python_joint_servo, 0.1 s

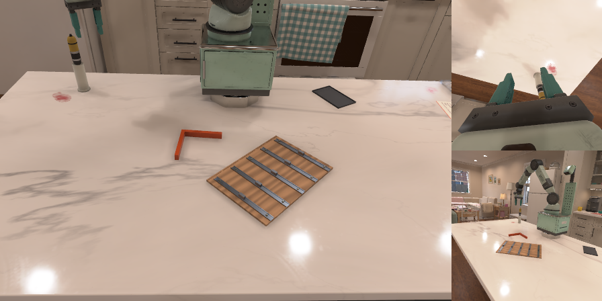R joints 58 28 -26 108 16 48 58, 95 -473 270, 0 0 -100, 50 -87 0, 56. Camera 1155 -93 649, -78 5 -62, 3 100 4
arm.servo_j([1.013, 0.493, -0.448, 1.883, 0.286, 0.833, 1.008])
arm.gripper.move(0.056)

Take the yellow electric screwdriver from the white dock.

arm.servo_j([1.131, 0.566, -0.437, 1.770, 0.300, 0.875, 0.875])
